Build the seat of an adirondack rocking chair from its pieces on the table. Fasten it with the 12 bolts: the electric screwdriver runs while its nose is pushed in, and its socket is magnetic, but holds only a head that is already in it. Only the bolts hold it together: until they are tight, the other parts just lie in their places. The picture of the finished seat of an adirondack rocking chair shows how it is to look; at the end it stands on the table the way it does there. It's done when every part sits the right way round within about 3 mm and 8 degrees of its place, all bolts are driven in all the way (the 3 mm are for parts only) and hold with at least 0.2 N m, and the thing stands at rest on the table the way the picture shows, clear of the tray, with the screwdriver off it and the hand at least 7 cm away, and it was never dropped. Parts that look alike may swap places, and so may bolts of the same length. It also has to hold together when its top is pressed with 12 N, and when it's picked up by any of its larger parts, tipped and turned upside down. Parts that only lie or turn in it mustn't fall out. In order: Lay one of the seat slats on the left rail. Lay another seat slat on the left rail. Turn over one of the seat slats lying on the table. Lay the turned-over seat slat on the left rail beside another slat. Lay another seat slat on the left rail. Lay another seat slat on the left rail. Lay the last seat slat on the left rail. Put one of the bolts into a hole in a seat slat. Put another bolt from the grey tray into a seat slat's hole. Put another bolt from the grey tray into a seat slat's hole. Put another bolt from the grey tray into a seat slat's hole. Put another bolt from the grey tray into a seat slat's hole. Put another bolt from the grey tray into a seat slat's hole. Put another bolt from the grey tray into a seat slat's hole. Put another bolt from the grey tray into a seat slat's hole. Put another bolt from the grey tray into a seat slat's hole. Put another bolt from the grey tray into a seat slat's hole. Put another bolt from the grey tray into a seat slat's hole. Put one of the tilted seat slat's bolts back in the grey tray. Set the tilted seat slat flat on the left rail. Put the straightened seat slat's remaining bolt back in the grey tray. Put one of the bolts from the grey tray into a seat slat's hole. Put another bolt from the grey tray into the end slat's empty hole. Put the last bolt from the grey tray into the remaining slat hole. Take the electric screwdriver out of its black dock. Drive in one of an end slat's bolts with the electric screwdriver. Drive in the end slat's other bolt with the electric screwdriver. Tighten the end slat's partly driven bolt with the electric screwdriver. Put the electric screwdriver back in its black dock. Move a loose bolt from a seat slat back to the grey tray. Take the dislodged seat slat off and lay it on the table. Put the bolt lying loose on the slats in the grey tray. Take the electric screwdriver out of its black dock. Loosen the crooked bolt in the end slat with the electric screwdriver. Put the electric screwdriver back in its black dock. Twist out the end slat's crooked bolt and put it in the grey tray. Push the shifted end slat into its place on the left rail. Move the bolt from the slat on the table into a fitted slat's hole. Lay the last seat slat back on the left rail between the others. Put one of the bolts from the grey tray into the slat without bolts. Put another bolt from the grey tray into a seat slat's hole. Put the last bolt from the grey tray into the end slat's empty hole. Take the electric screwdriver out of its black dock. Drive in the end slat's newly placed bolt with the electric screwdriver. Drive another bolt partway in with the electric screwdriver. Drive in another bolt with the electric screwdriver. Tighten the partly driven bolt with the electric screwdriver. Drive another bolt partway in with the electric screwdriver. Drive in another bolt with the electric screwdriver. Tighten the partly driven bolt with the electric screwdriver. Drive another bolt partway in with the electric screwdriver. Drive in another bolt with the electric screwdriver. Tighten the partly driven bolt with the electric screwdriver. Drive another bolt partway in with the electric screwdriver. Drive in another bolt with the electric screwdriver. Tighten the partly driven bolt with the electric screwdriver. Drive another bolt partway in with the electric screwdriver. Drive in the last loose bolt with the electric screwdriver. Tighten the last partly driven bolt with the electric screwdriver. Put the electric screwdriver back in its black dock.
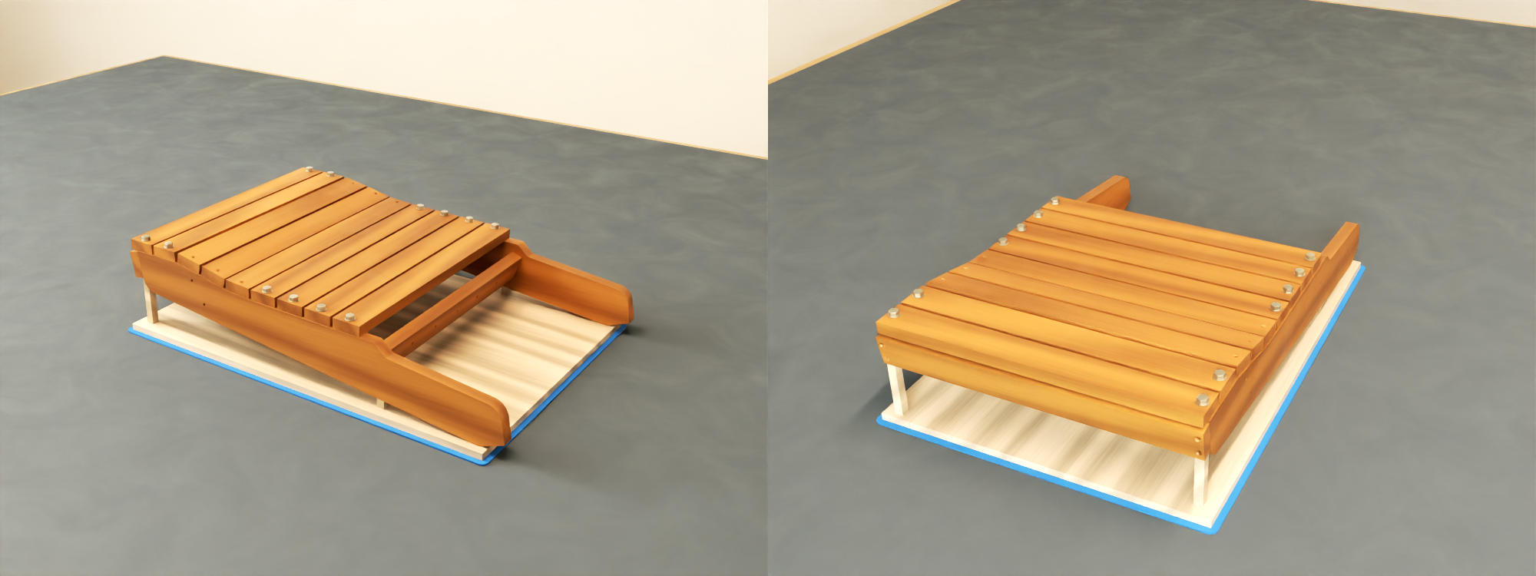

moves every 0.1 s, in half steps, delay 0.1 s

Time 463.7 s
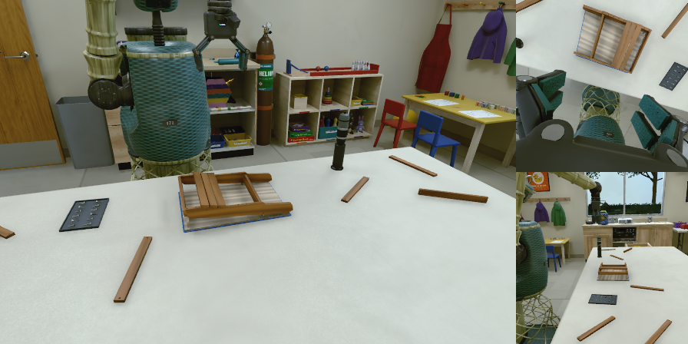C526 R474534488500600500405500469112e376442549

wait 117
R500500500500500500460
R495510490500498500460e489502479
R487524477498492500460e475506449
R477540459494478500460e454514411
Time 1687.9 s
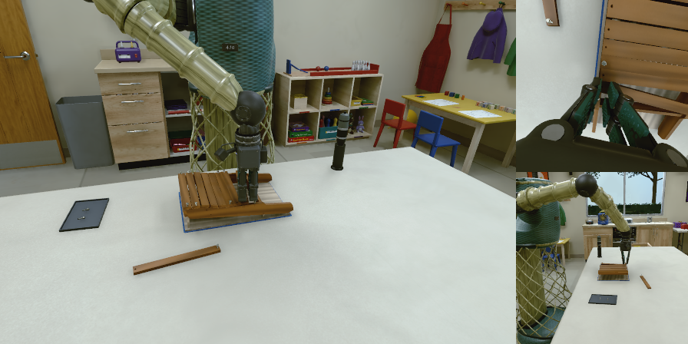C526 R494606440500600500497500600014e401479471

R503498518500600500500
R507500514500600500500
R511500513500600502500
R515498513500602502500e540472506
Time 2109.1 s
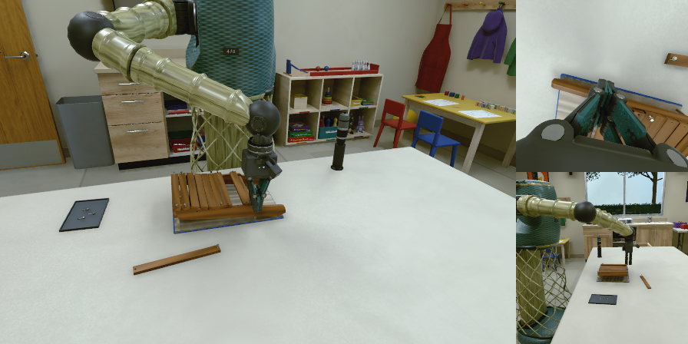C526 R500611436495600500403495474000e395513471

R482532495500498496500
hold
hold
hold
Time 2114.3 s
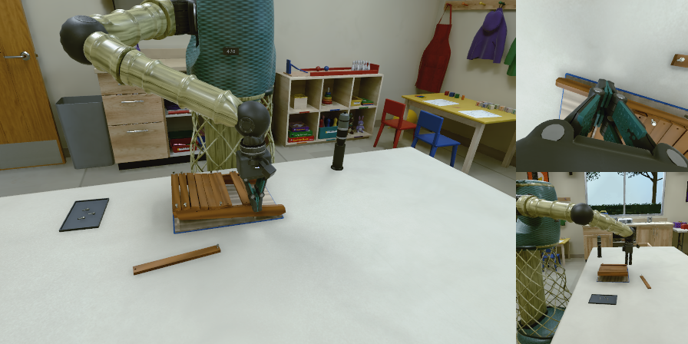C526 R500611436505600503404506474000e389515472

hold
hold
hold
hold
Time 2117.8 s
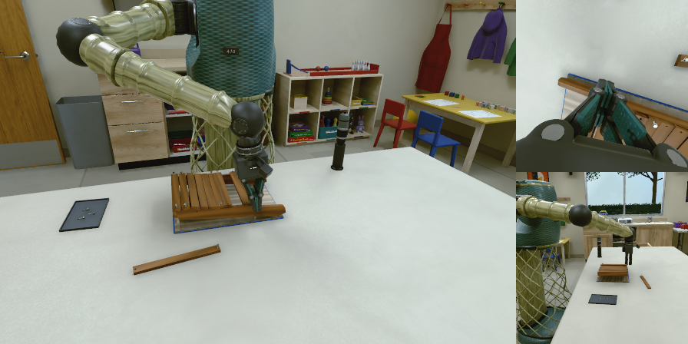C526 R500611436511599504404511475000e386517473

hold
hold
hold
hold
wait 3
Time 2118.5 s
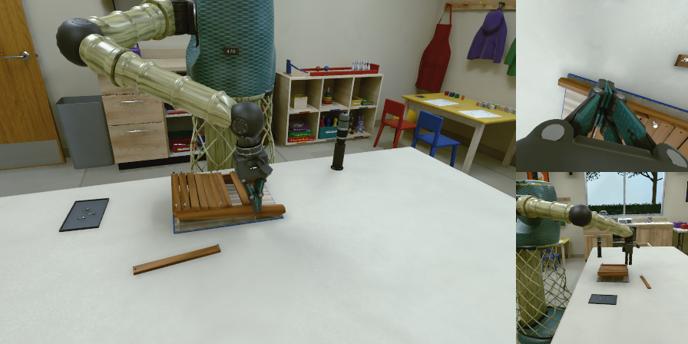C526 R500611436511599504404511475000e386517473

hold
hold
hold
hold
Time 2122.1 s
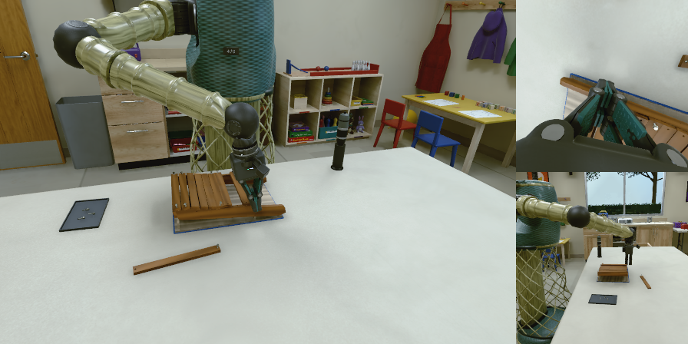C526 R499611436516599505405517475000e383518474

hold
hold
hold
hold
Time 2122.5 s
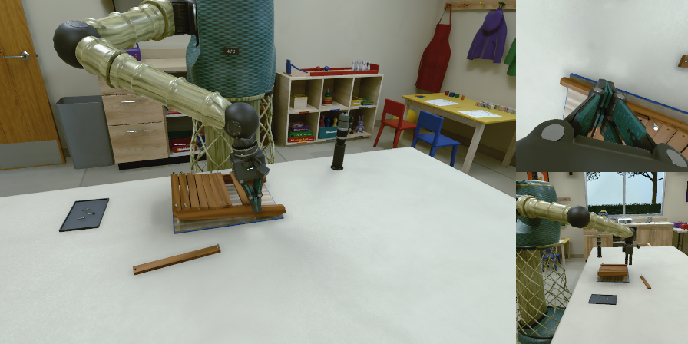C526 R499611436516599505405517475000e383518474

hold
hold
hold
hold
hold
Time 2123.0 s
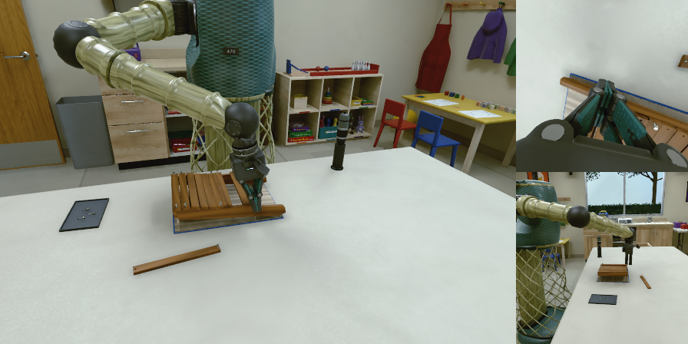C526 R499611436516599505405517475000e383518474

hold
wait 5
R480534493496498506500
R480534495495498512500
R482534495493498516500
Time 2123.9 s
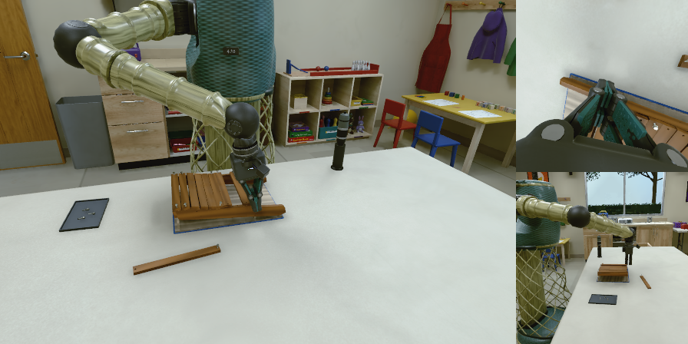C526 R499611436515599505405516475000e383518474

R482534495493498518500
R482534495493498518500e524502495
R482534495493498518500
R482534495495498516500
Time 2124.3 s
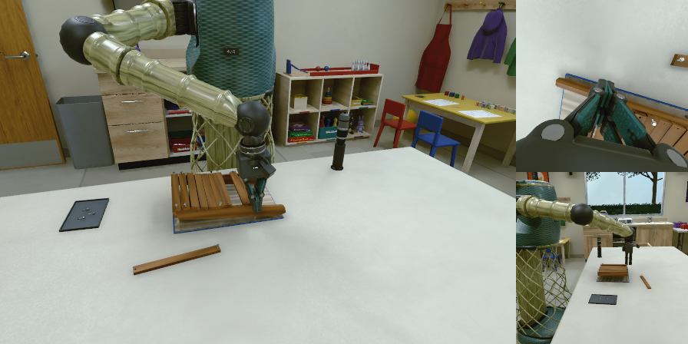C526 R500611436506600502404506474000e389515473

R482532495495498516500
R482532495493498518500
R482532495493498518500
R482532495495498516500
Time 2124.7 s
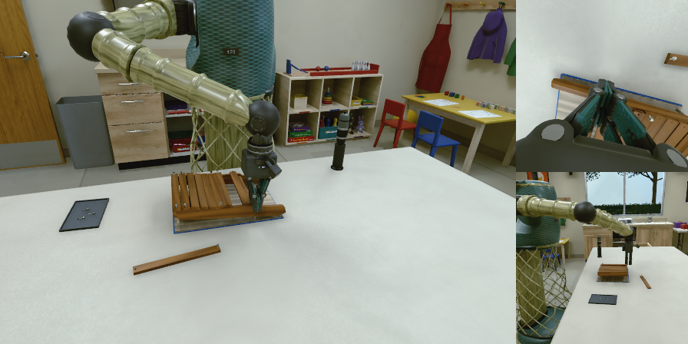C526 R500611436494600499404494474000e395513471

R482532495495498516500
R482532495495498514500
R482532495495500510500
hold
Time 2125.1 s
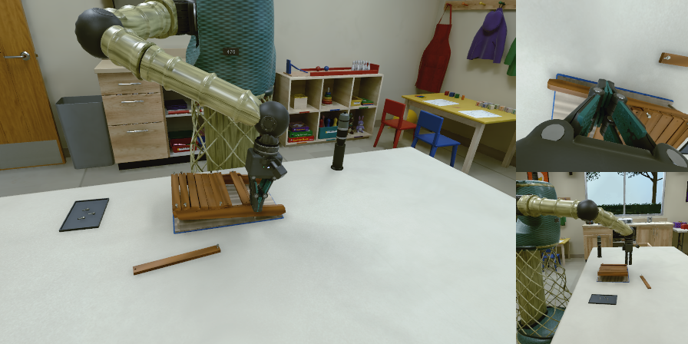C526 R500611436485599497405485474000e401511470

hold
hold
hold
hold
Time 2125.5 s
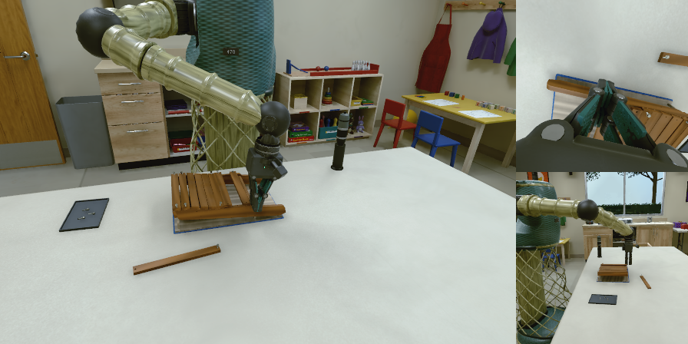C526 R500611436485599497404485475000e401511470

hold
hold
hold
hold
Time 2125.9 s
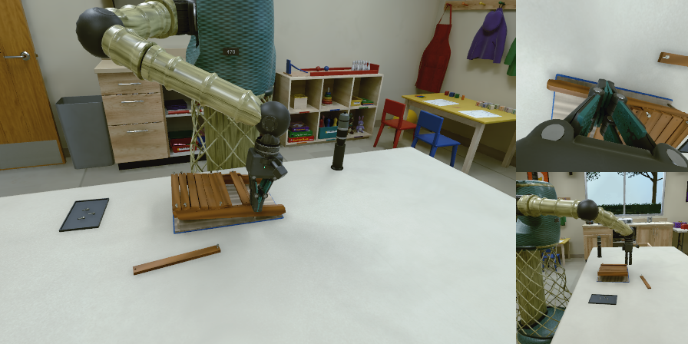C526 R500611436485599497404485475000e401511470

hold
hold
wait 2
R480532495498498504500
hold
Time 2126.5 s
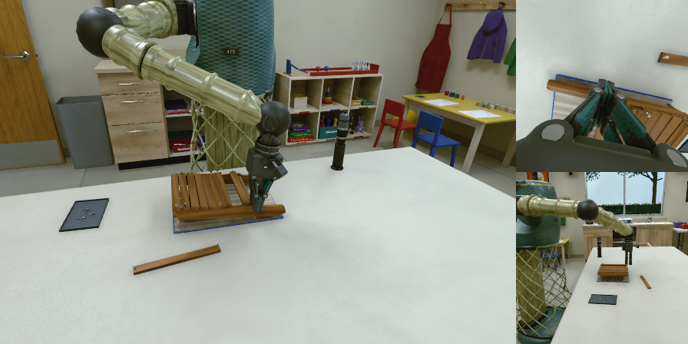C526 R500611436485599497405484475000e402511470

hold
hold
hold
hold
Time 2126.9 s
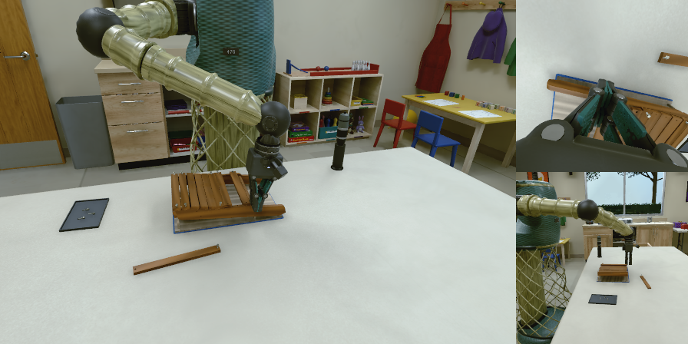C526 R500611436485599497405484474000e402511470

hold
hold
hold
hold
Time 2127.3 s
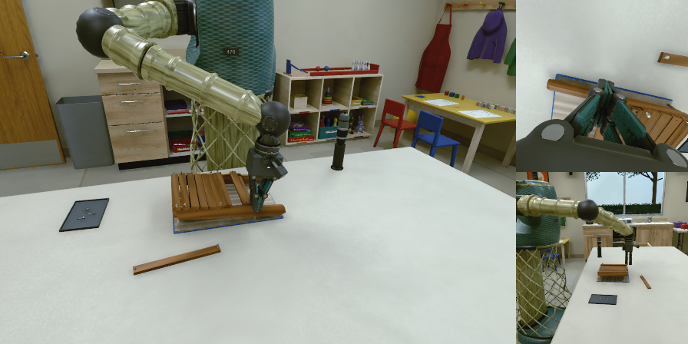C526 R500611436485599497405484474000e402511470

hold
R482532495498498502500
R482532495500498498500
R480532495500500496500
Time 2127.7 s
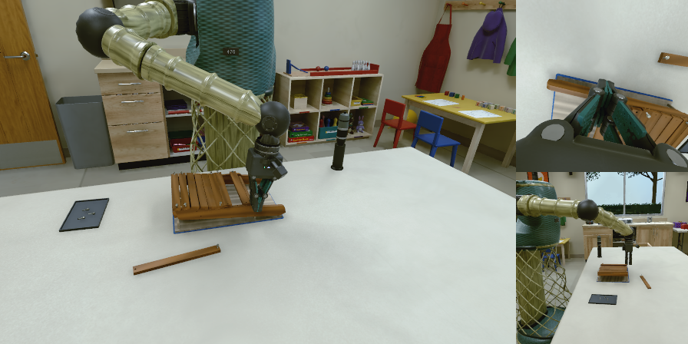C526 R500611436485599497405485474000e401511470

R480532495500500496500
hold
hold
R482532495498498502500
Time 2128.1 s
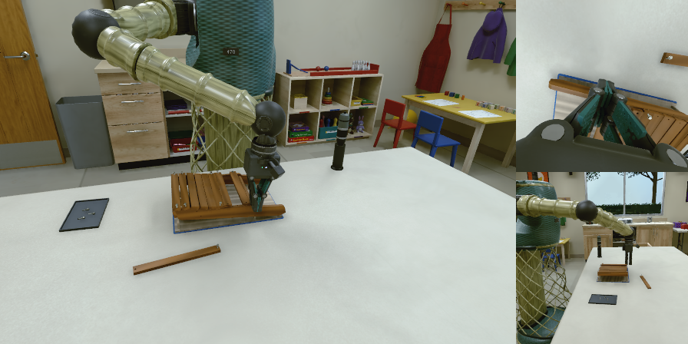C526 R500611436489599498404489474000e399511470

hold
hold
hold
hold
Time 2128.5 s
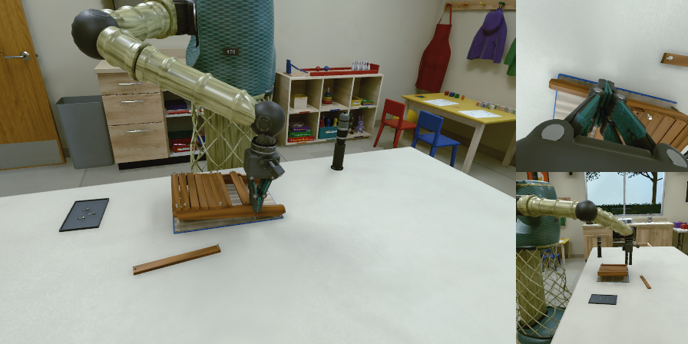C526 R500611436490599498404490474000e398512470

hold
hold
hold
hold
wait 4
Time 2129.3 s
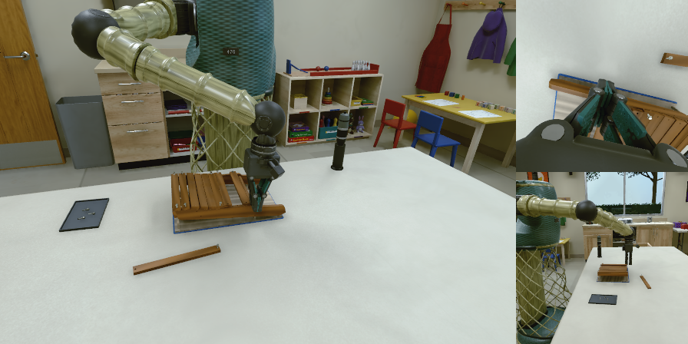C526 R500611436490599498404490474000e398512470

hold
hold
hold
R500502496500500500514
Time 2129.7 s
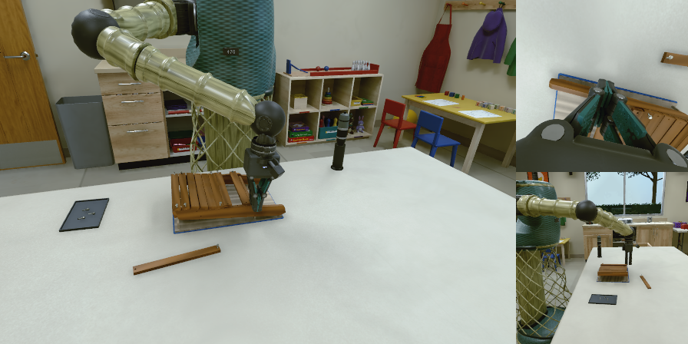C526 R500611436490599499404490475000e398512470

R500502496500500500505
hold
hold
R502502502
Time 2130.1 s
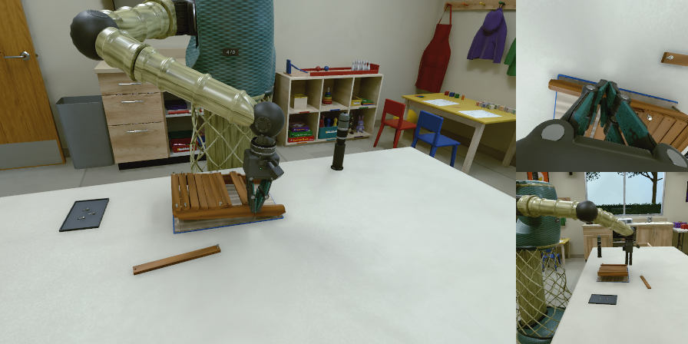C526 R500611435490600499404491475004e398511471

hold
R500502500
hold
R498502500
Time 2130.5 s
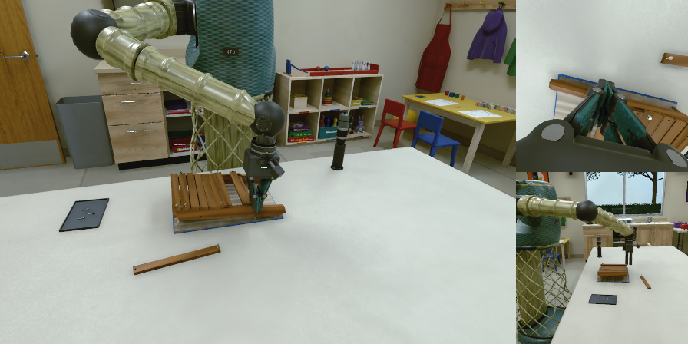C526 R500611435490600499404490475000e398511470

hold
hold
R500502500
hold
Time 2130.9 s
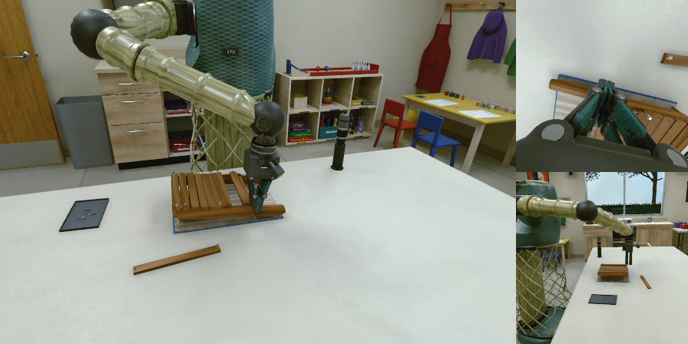C526 R500611435490600499404490475000e398511470

hold
hold
hold
hold
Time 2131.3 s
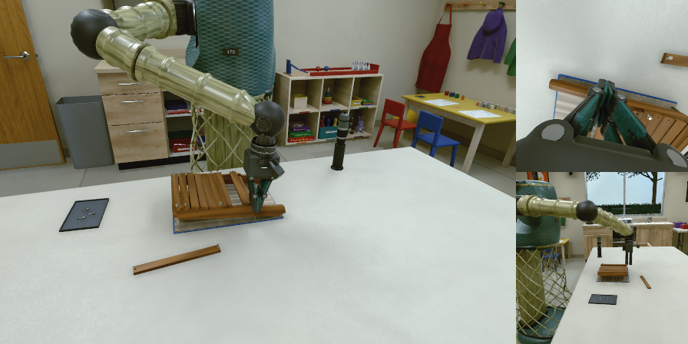C526 R500611435490600499404490475000e398511470

R498504500
R490518499500498494500
R480532497499496488500
R480534495501498490500
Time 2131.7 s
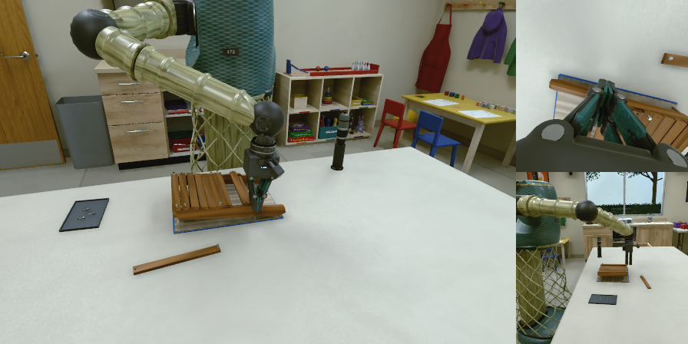C526 R500611435492600499404492474000e397512471

R480536495502500494500
hold
R482536497
hold
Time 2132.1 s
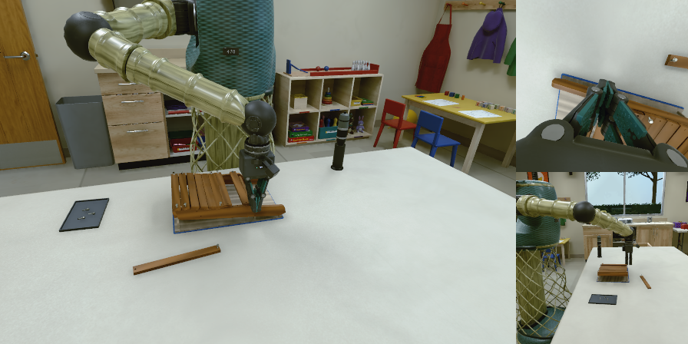C526 R499611435499600500404499474001e393513471

hold
R484536497
hold
hold
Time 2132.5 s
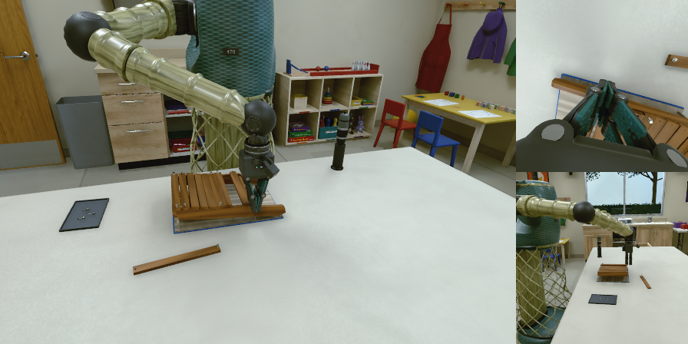C526 R499611435499600500404499474001e393513471

hold
hold
hold
hold
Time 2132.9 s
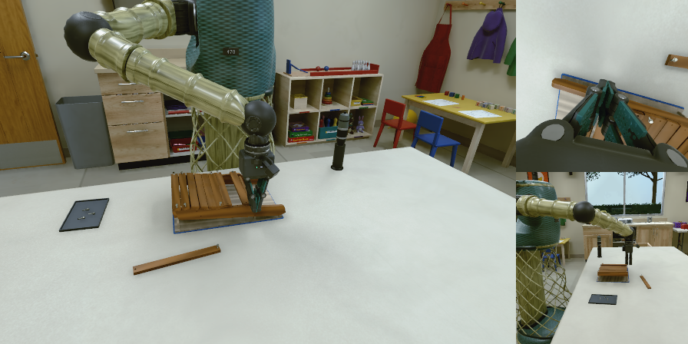C526 R499611435499600500404499474002e393513471

hold
hold
hold
hold
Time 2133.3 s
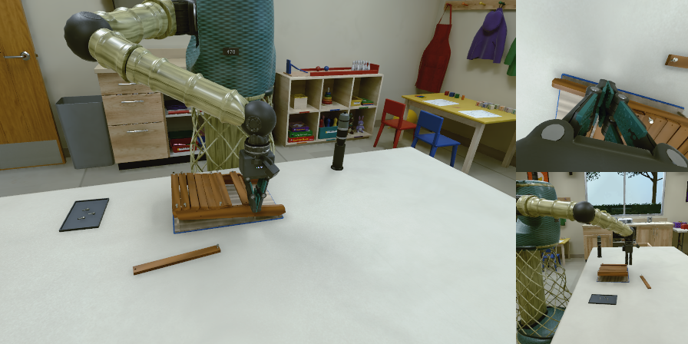C526 R499611435499600500404499474002e393513471

hold
R482536497498498500500
R482536497498498498500
R482536497500500498500
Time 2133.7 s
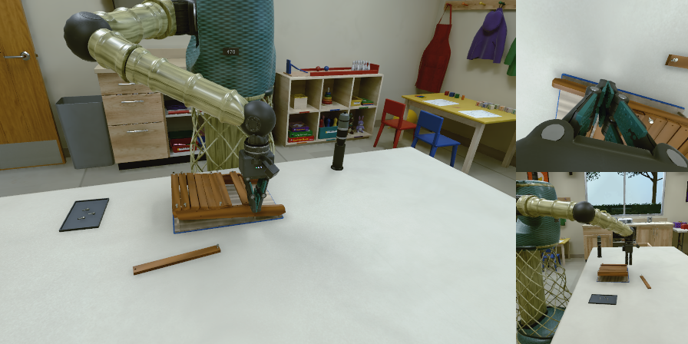C526 R499611435500600500404500473002e392513472

R482536497500500496500
R482536497500498496500
hold
hold
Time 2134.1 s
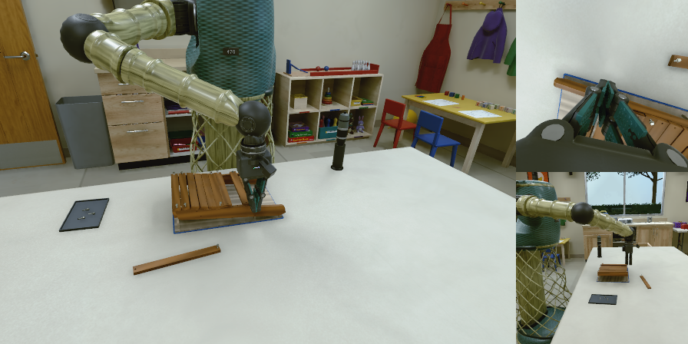C526 R499611435504600501404504474002e389514472

hold
hold
hold
hold
hold
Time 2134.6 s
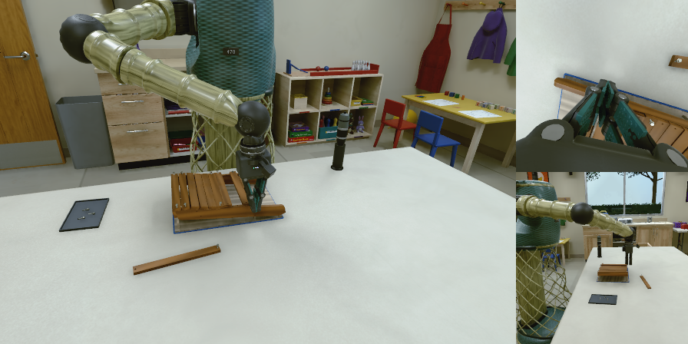C526 R499611435504600502404505473002e389514472

hold
hold
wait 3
R482536497498500502506
hold
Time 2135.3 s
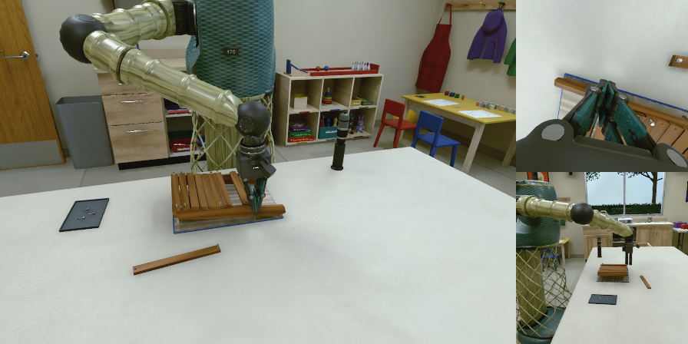C526 R499611435505600502404505473003e389514472

hold
hold
hold
hold
hold
